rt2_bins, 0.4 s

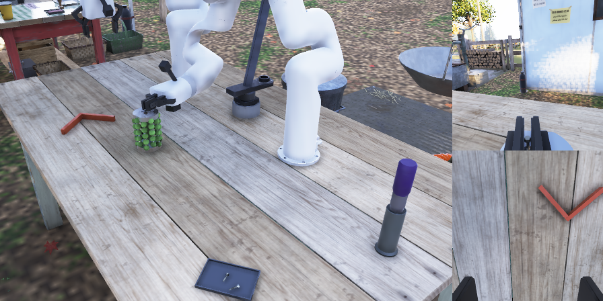R 381 -309 291, 0 0 -100, 100 0 0, 89. L 380 14 142, 94 35 2, 35 -94 -6, 6. Camera 860 1068 644, -50 -70 -51, -81 59 0

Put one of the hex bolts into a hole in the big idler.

0 128 128 128 128 128 128 0 128 128 127 128 128 128 255
